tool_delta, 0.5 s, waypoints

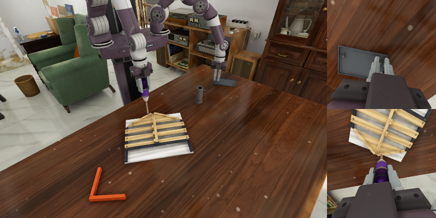R -121 457 740, 2 100 -2, -75 0 -66, 35. L 341 621 1086, -5 98 -17, -95 1 32, 14. Base. Camera 1423, -3 63 78, 100 5 0

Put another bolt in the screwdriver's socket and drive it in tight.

R500500502500500500465 L500500500500500500500 B500500500
